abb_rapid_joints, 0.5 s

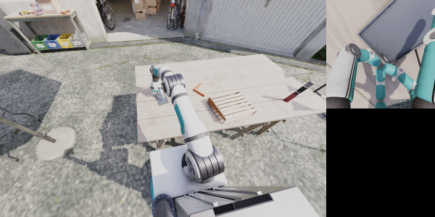R joints -8 68 51 0 62 -91, 766 96 788, -2 0 -100, -15 99 0, 10, tips 0 -13 133, 113 -37 129, 8 11 133, -8 10 133, -113 -37 129. Torso joints 637. Base. Head -11 55. Camera 15 174 1573, 57 -11 -82, -18 -98 0
MoveAbsJ [-7.7,67.8,51.0,0.3,62.1,-91.0], vmax, fine, tool0;
g_MoveTo 10.1;
Set_thumb [0.0,-13.1,133.0];
Set_index [113.0,-36.9,128.9];
Set_middle [7.9,10.6,132.6];
Set_ring [-7.7,10.3,132.6];
Set_little [-113.0,-36.7,128.8];
Set_torso [637.2];
Set_base [0.0,0.0,0.0];
Set_head [-10.6,54.7];

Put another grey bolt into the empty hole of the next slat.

MoveAbsJ [-7.8,68.8,51.9,0.0,60.6,-88.8], vmax, fine, tool0;
g_MoveTo 10.4;
Set_thumb [0.0,-13.6,133.0];
Set_index [113.0,-36.9,129.1];
Set_middle [8.0,10.6,132.5];
Set_ring [-7.6,10.5,132.7];
Set_little [-112.8,-36.2,129.0];
Set_base [0.0,-0.2,0.0];
